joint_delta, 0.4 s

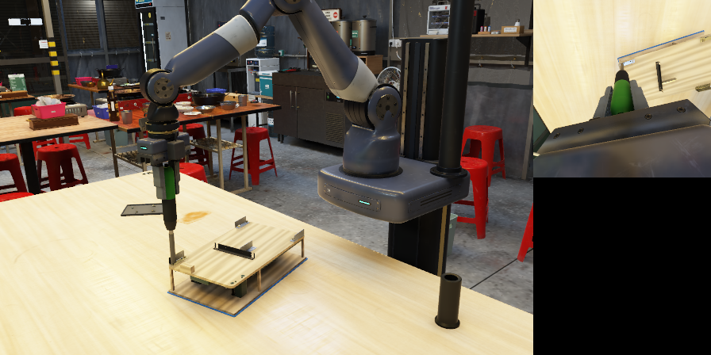R joints 12 48 70 0 62 59, 583 -112 1004, 1 0 -100, -95 -32 -1, 30. Torso joints 589. Base. Camera 1016 822 1332, -57 -77 -29, -79 61 -3

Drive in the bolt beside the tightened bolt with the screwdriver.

R501504501501495499470 B500500500
